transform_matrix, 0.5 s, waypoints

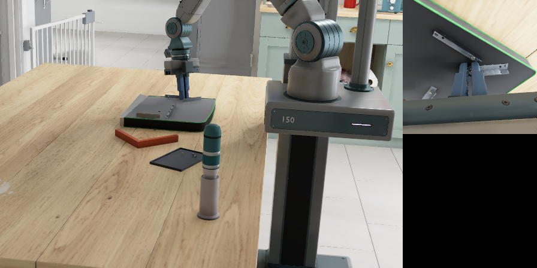R -193 -399 48, 15 13 -98, -66 75 0, 5. Base. Camera 1964 -151 581, -95 -8 -29, -10 99 4
matrix: -0.737 -0.660 0.145 -0.193 -0.647 0.751 0.133 -0.399 -0.197 0.004 -0.980 0.048; gripper: 0.005
base: 0.000 0.000 0.000

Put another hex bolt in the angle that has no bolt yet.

matrix: -0.739 -0.660 0.137 -0.193 -0.647 0.751 0.130 -0.399 -0.189 0.008 -0.982 0.045; gripper: 0.021
